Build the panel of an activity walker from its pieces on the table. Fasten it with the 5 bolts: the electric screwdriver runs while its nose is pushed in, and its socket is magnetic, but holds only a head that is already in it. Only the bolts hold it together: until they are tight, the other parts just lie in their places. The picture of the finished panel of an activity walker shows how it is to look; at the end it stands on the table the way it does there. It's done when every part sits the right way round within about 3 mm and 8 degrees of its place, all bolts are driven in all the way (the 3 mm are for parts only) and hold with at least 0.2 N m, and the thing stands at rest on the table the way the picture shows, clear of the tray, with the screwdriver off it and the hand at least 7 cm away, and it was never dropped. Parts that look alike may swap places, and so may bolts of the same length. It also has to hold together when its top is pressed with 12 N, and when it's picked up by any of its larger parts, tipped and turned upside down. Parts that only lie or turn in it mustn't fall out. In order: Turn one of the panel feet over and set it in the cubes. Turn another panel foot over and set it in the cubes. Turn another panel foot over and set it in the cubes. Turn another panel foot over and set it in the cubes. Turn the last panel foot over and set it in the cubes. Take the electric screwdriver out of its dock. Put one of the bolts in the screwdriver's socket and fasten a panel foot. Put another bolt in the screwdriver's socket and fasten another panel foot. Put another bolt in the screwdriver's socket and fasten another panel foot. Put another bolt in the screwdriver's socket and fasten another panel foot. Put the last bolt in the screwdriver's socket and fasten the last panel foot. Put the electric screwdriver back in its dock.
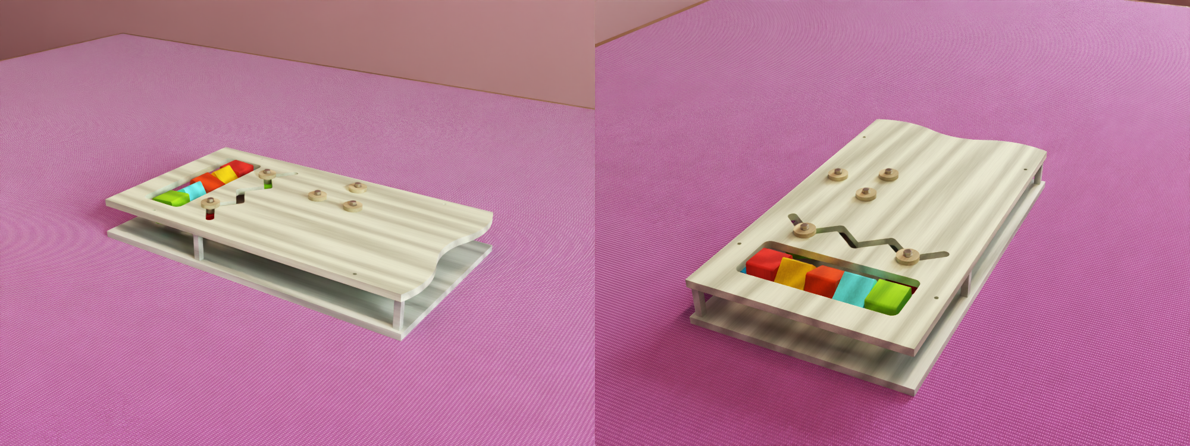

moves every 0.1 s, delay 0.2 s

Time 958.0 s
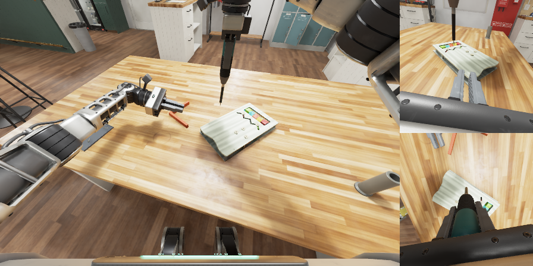C550 R523551364499600500517500599034e563511305 L477590355594531484478517404010e413562293 E500550

R533511508 L450506487512513517497
R534512509 L450506489512513517500
R534511509 L447507490512513517500e481480496
R532511507 L446507491512513517500
R526512505 L445506491512513517500
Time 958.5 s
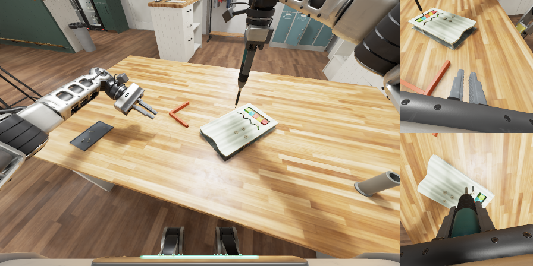C550 R540557368500600500517500599034e570514304 L452593349576560475453525416011e404554291 E500550

R518514504 L445505490511513517500
R509512503 L445505491511512517505
R504510501 L446507491512512517500
R501506500 L446506492512513517497
R500502499 L445504493512513517500
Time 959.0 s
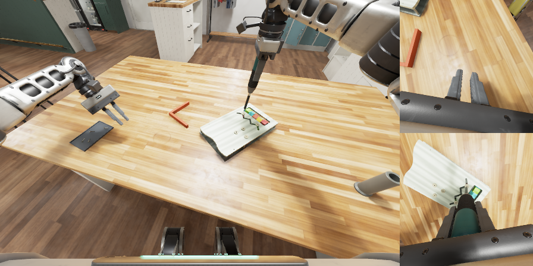C550 R550565370500600500517500599034e576519304 L419597344544587478425522437016e391545284 E500550

L445503494512513517500
L446504495512512517500
L451506495511511516500
L457510494510510514500
L466516495508508510500
